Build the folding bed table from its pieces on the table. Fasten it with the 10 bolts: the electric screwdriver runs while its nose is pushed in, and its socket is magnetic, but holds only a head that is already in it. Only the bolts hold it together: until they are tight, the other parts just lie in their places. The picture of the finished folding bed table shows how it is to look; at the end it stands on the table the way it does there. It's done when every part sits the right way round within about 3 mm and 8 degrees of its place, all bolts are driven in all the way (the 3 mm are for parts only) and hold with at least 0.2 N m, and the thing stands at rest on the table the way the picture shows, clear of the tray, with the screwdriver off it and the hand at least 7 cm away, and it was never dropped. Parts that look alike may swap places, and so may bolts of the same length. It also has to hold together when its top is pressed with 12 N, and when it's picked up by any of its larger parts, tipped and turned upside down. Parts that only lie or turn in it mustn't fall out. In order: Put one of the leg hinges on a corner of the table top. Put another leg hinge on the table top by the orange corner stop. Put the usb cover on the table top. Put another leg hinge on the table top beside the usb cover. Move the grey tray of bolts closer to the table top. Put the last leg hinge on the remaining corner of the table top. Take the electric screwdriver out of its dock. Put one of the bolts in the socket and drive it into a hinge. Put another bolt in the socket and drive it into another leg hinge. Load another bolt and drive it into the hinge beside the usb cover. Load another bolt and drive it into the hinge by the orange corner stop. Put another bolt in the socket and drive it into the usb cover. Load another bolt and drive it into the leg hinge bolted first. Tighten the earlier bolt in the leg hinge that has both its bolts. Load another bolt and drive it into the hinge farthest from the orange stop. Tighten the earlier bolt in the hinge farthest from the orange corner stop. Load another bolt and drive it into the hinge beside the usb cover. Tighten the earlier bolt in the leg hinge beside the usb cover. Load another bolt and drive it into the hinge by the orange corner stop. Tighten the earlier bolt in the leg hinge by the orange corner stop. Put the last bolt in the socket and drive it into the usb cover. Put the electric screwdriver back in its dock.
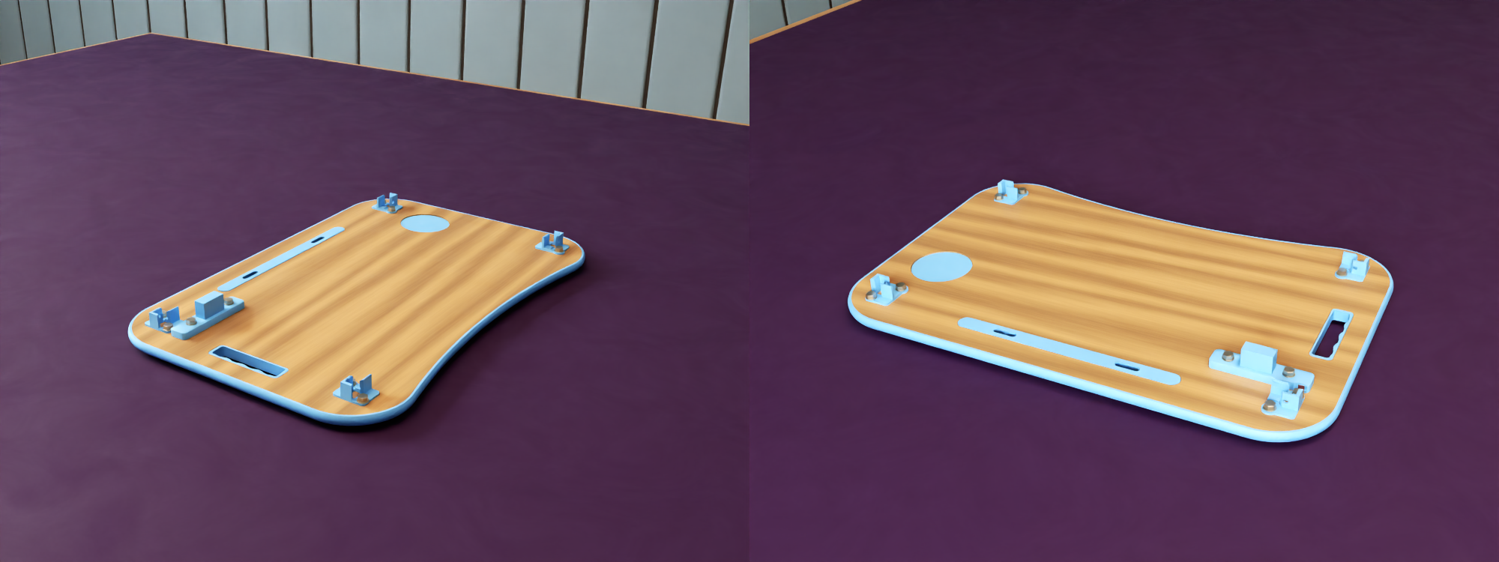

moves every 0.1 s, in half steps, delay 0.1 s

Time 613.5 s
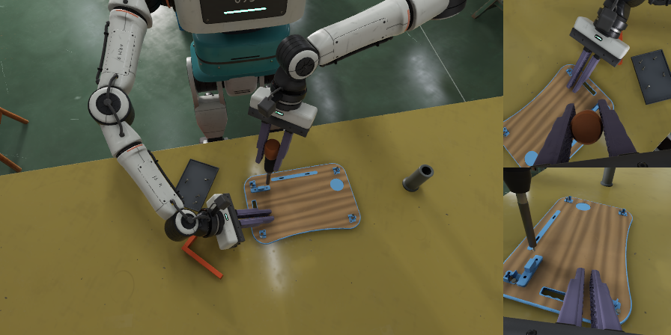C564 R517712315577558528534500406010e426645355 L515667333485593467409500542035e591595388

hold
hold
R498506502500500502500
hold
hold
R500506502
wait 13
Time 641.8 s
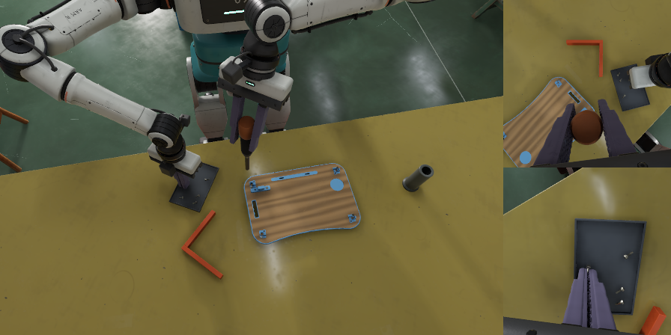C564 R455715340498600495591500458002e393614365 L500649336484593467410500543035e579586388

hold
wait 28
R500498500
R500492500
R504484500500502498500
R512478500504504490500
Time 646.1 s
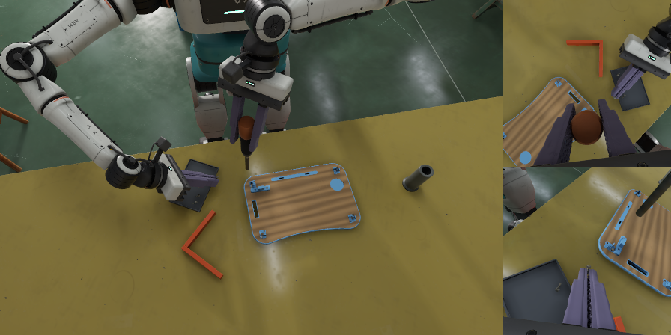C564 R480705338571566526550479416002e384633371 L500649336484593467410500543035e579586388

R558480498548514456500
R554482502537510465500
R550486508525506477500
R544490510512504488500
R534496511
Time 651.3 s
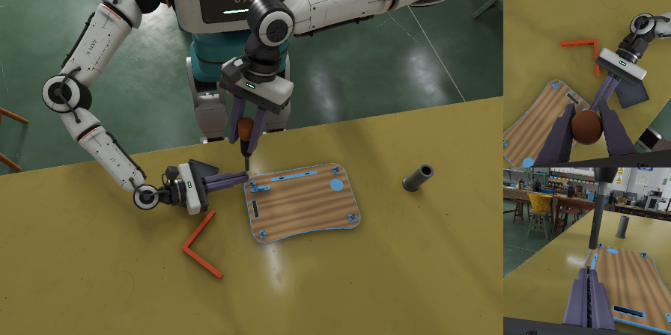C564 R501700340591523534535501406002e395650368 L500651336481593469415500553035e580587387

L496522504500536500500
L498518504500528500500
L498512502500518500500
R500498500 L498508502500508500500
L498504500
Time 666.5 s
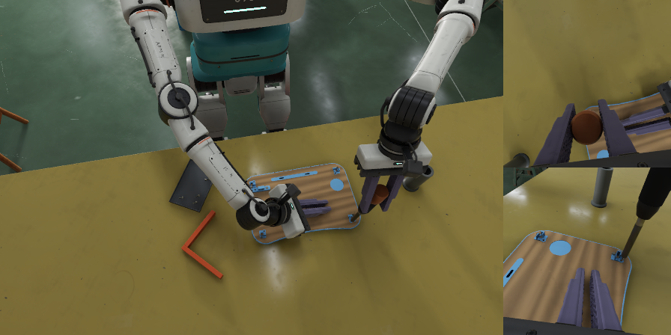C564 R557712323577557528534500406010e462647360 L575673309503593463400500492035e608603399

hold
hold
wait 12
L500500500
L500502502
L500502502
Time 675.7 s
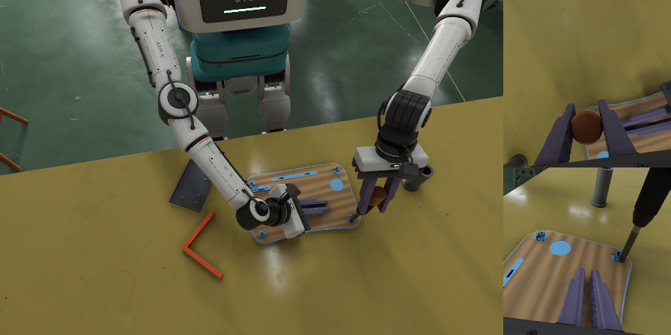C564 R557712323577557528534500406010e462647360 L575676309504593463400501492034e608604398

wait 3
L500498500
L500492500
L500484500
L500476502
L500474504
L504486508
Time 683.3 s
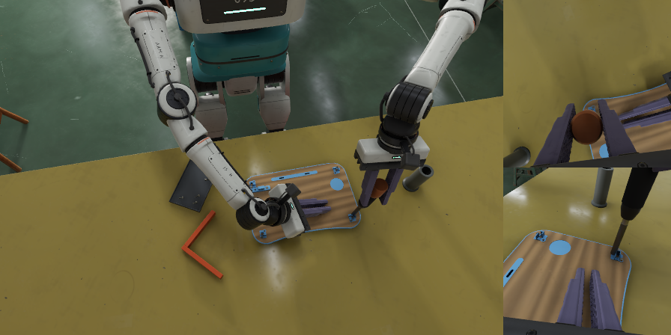C564 R557712323577557528534500406010e461648360 L577676314504593463400501492034e611604402

hold
hold
hold
hold
L500510500
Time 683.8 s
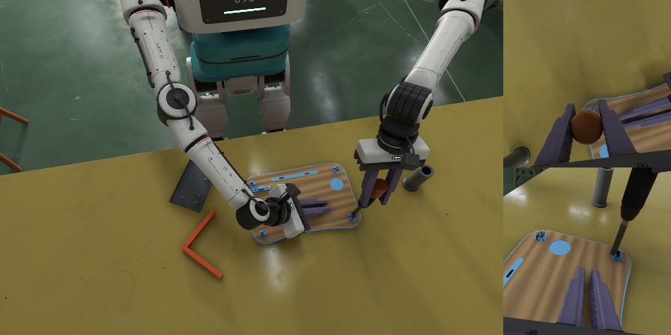C564 R557712323577557528534500406010e461648360 L577676314504593463400501492034e611604402

hold
hold
L500510500
L500510500
hold
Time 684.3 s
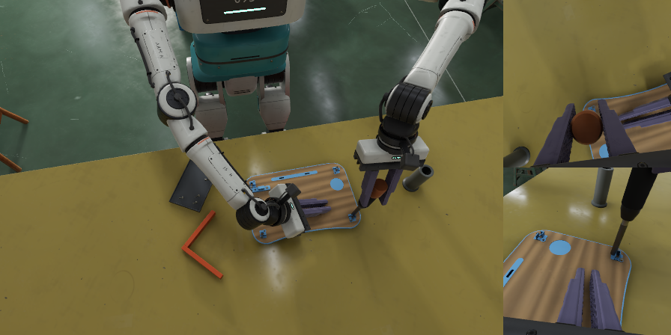C564 R557712323577557528534500406010e461648360 L577676314504593463400501491034e611604402

hold
hold
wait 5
L500508500
L500502500
L500498500
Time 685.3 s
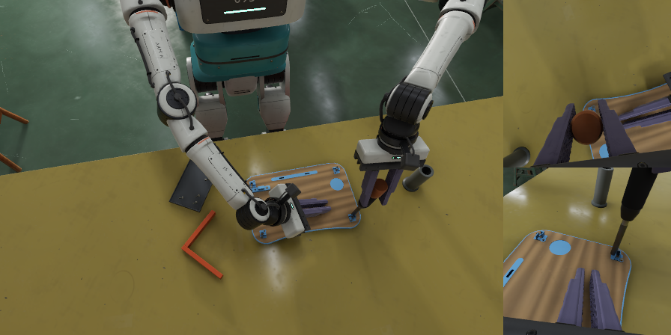C564 R557712323577557528534500406010e461648360 L577676314504593463400501492034e611604402

hold
hold
hold
hold
hold
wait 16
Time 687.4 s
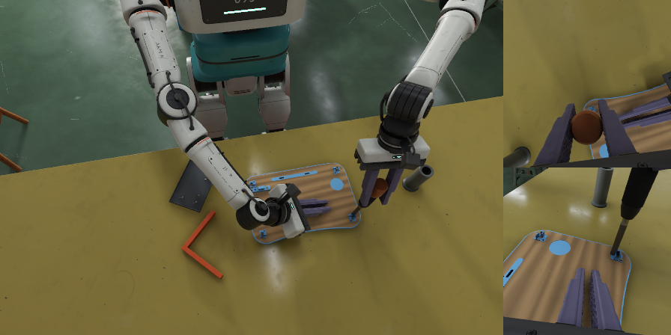C564 R557712323577557528534500406010e461648360 L577676314504593463400501492034e611604402

hold
hold
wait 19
L500498500
L500494500
L500488500
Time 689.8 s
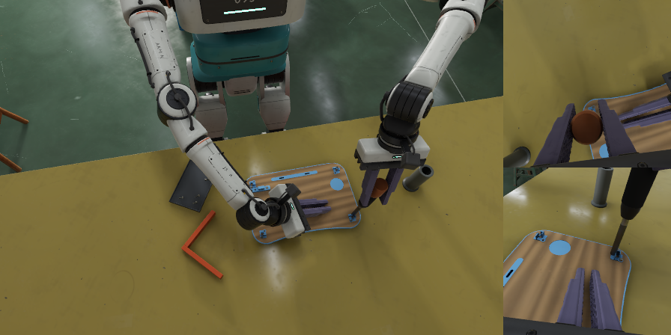C564 R557712323577557528534500406010e461648360 L577676314504593463400501492034e611604402

L500478500
L500466500
L498462500500502500500
L492458502
R498502502 L480460507500504500500
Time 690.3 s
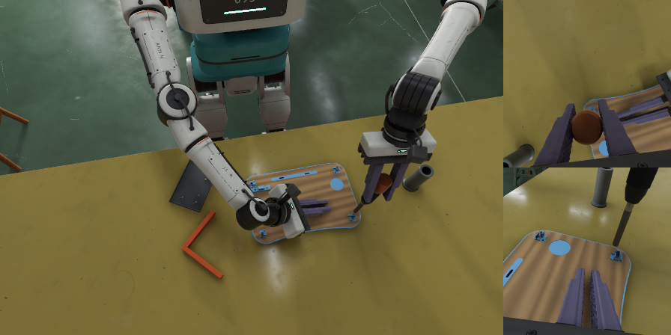C564 R557712323577557528534500406010e461647360 L577669314503593463400500492034e611602403

R498494502 L465464515500508500500
R496480500498500504500 L451468520500514500500e492478502
R490466502498500504503 L439476528502516500500
R472468501498500508503e451452474 L435482531502516500500
R450476502495500514503 L433484531502518500500e488486496
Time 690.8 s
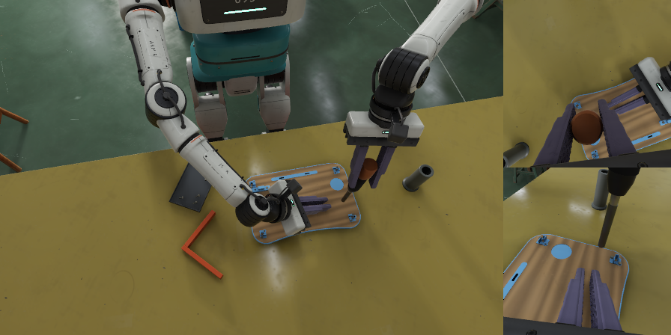C564 R555707324575560528534500406010e456643357 L564661319499593464400501503034e609597403

R428484505493500522503 L431480529500518500500
R412494509493500526496 L431478529500518500500
R402504510491502530500 L433484531502518500500
R398502508491500532500 L433484529500518502500
R396502508491500532505 L433482531500518502500
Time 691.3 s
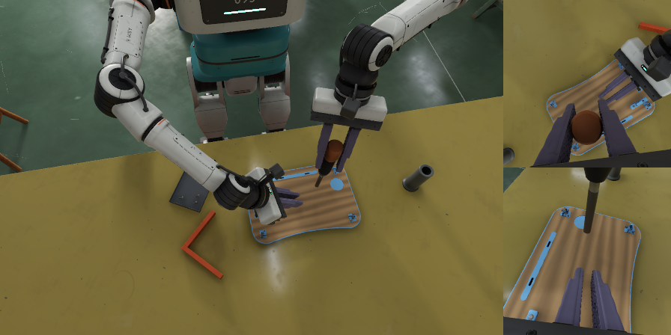C564 R533705325560577521533501405013e439625351 L546656327494593465402501520034e605593401

R396504508491500532500 L433480531500516500500e478480489
R394504508491500532500e464440511 L433482529500516500500
R394502508491500532500e457458512 L433482527500518502500
R394500508491500532500e451474512 L439484528500518502500
R394498508491500532500e449482512 L445484524498514500500
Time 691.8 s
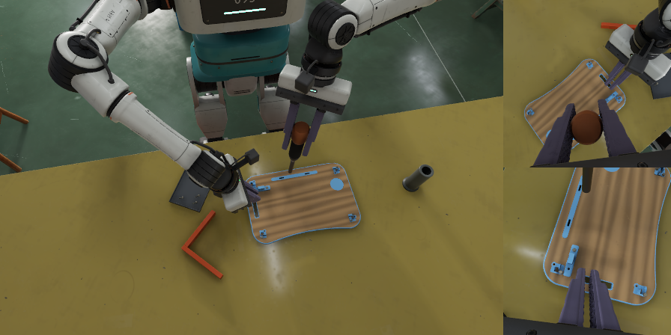C564 R504705327536593513531501405008e426608354 L527652335487593466407500536034e599589398

R394498508491502532500e449490512 L457488518498510500500
R394500506491502534500e455492512 L471492513500508500500
R396500504491502532500e459494514 L486494507
R400500504491500530500e459500514
R412506505491500528500e468506511 L498498500
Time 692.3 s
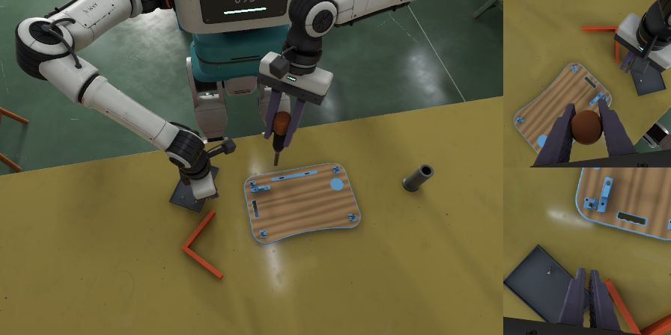C564 R476705329508600503529501404008e412604358 L519650339485593467409500542034e595587396

R434512503493500522500
R458522504495500514500e486520499
R480526503498500508500
R490526502
R498520500
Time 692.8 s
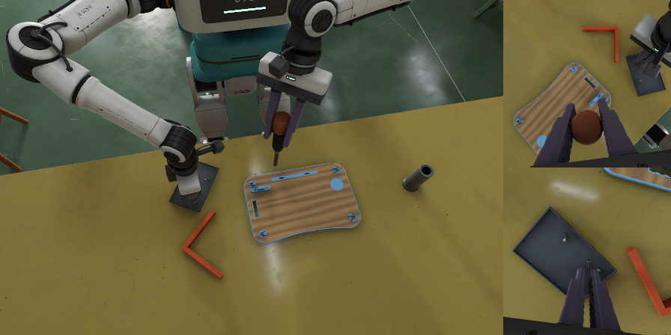C564 R463710330494600498529500404008e406608359 L518649339485593466409500542034e595586396

R500510500
R500504500
hold
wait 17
R500504500
R500512502
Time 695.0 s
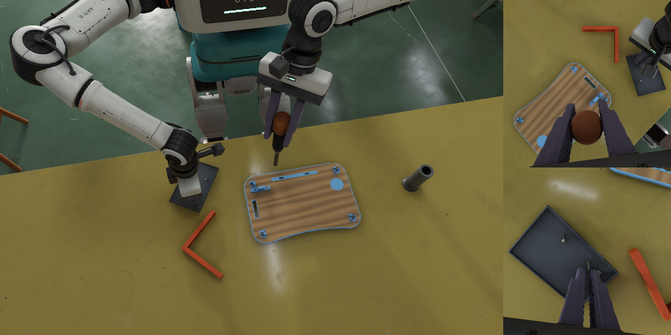C564 R463712330494600498529500404008e406609358 L519649339485593466409500542034e595586396

R500516502500502500500
R500514500
R500510500
R500506500
hold
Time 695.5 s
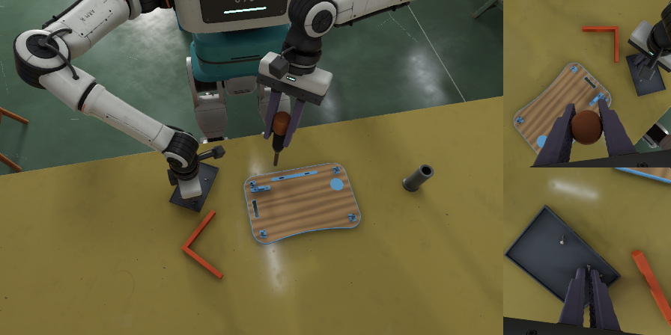C564 R462715330494600498529500404008e407611358 L519649339485593466409500542034e595586396

hold
R502500500500500500492
hold
R500500500
hold
hold
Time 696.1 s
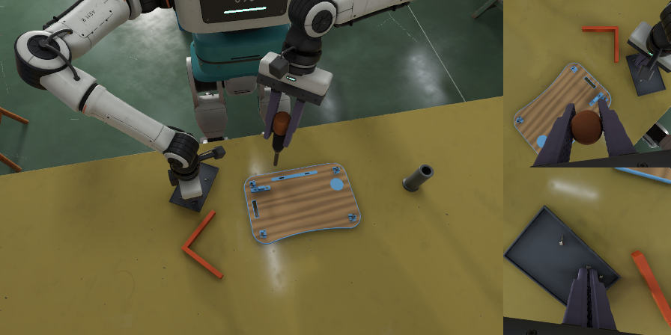C564 R463715330494600498529500404002e407611358 L519649339485593466409500542034e595586396

hold
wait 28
R500494500
R502488502500500498500
R506480502502500492500
R514478505507498484500
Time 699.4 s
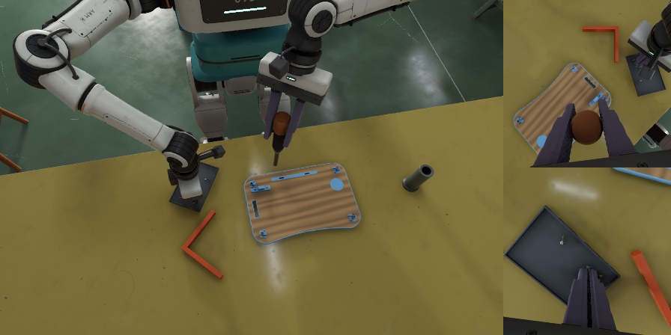C564 R463714330495600498529500404002e406611358 L519649339485593466409500542034e595586396

R528478507513498468500
R540482510518498455500
R550486512520498443500
R556486512522498437500 L498498500
R558484512523498433500 L492498500
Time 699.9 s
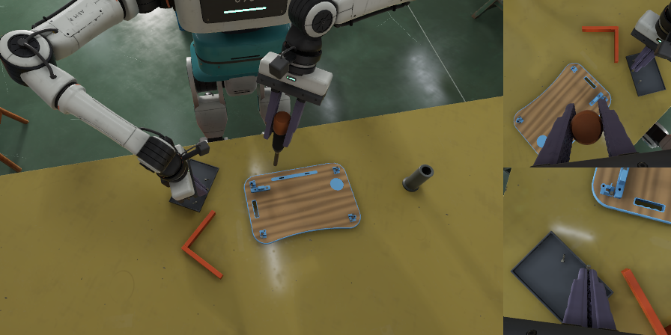C564 R471709332527596511531502405002e394617363 L519649339485593466409500542034e595586396

R557484514523498431500 L480498497
R554482512523498431500 L460498492
R552478510521500431500 L442498488
R550478510519500435500 L434498487
R550480512518500445500 L438498490e447492480
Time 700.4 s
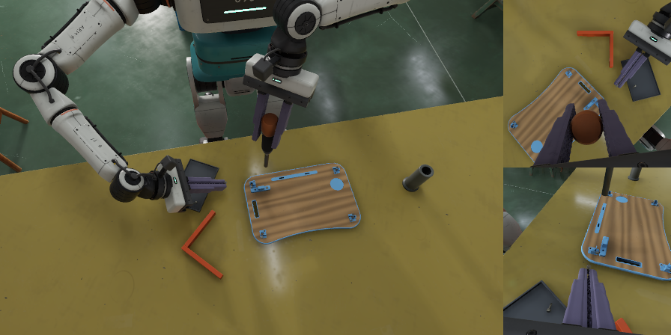C564 R486704335577557529534502406002e388638369 L510649337485593467409501542034e588585392

R549482514514500458500 L456498492
R545486514509500470500e524534497 L474498495
R538490513505500484500
R530496513 L498498500
R522498511
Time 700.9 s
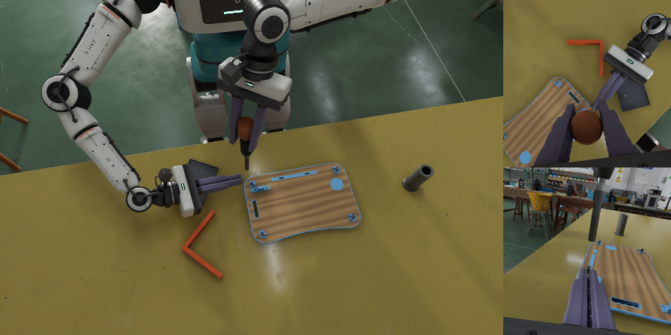C564 R498700338591523534534501406002e394652369 L500649335485593467409500542034e578584388

R514500507
R506500502
hold
hold
hold
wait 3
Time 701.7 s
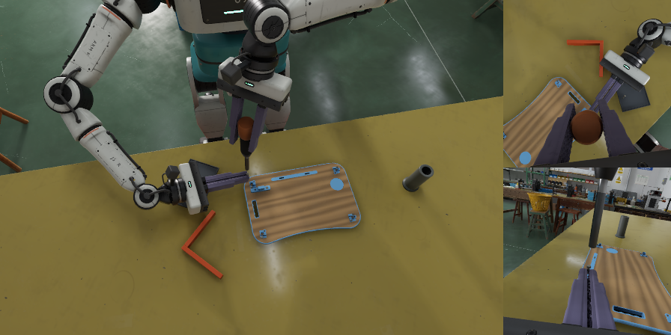C564 R501700340591523534534501406002e395652369 L500649336485593466409500542034e578585388

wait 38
L500504500
L502510502500498500500
L502518502500496500500
L502522502500496500500
L500520500500496500500
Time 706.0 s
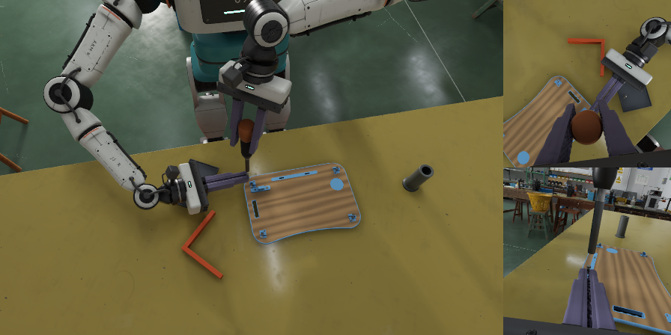C564 R501700340591523534534501406002e395652369 L500653336485593466409500541034e578585388

L500514500
L500510502
R500498500 L502508500
L502504500
L500502500
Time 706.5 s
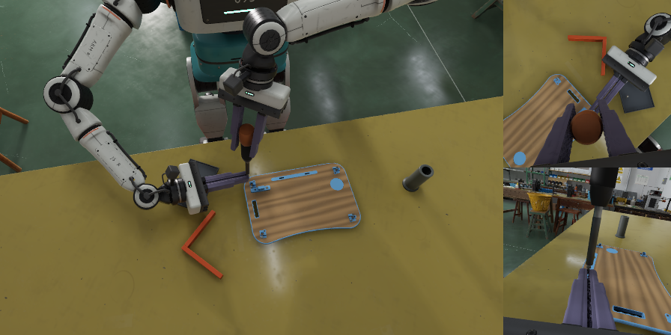C564 R501700340591523534534501406002e395652369 L500656336486593466408500539034e578587387

L500502500500498500500
L500502500500496500500
L502500500500486500500
L504500500500472500500
L506500498500464500500e474478503
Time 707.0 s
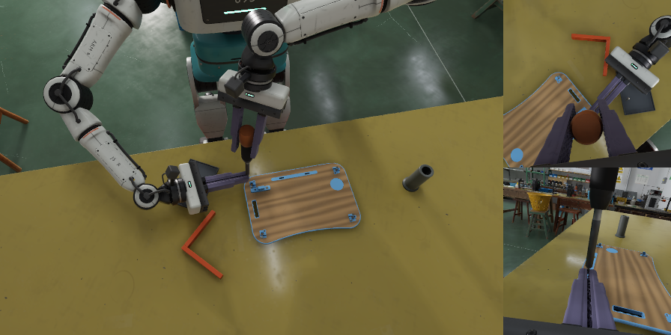C564 R501700340591523534534501406002e395652369 L501657335488593465405500532034e578586387

L506500498500462500500
L506498500500462500500
L506498500500462500500
L504498500500462500500
L504498502500464500500
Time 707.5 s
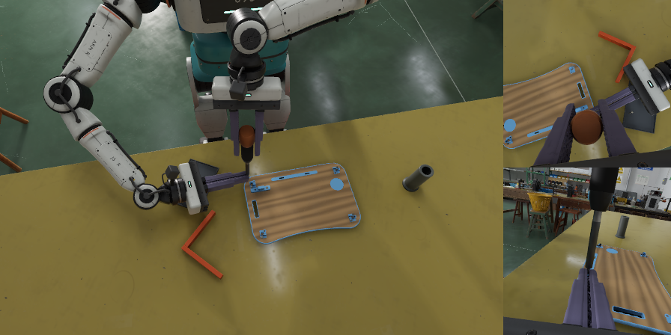C564 R501700340591523534534501406001e395652369 L503657335501593463400500496034e570582387

L502498502500486500500
L498498502500516500500
L496498500500532500500
L494500500500536500500
L494500500502534500500
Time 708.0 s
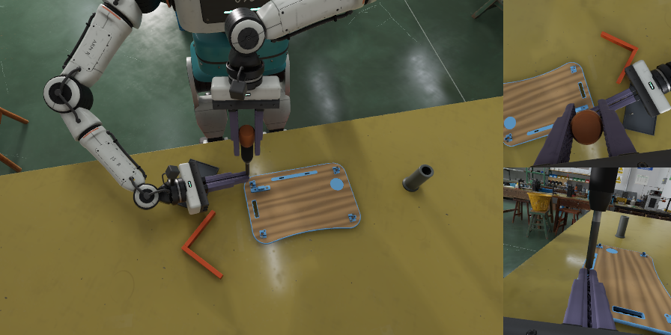C564 R501700340591523534534501406001e395652369 L502657336500593463400500500034e570582387

L496500502500530500500e522508503
L498498502500520500500
hold
hold
L500500500500500500500
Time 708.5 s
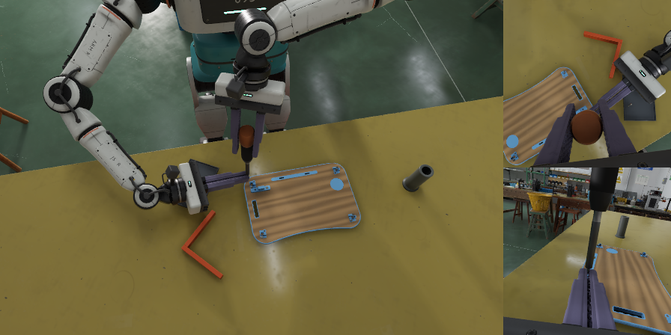C564 R501700340591523534534501406002e395652369 L501657335493593464402500519034e574584387

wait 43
R500500500500500500514
R500500500500500500508
hold
hold
hold
hold
hold
hold
L500496500
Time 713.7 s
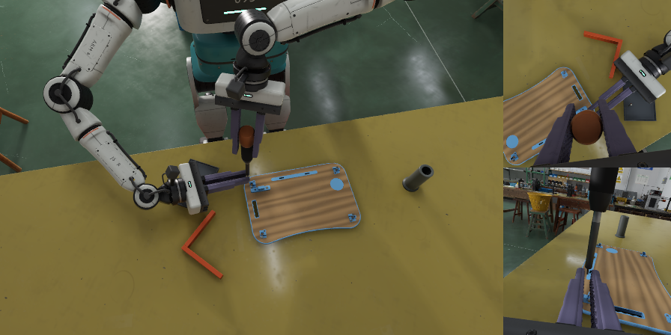C564 R501700340591523534534501406010e395652369 L501658335493593464402500519034e574584387

R500502500 L500492500
R502504500 L500486502
R510506502500500502500 L504480502
R520506505498500504500 L514478503500502500500
R538508505496500508500 L534482505500504500500
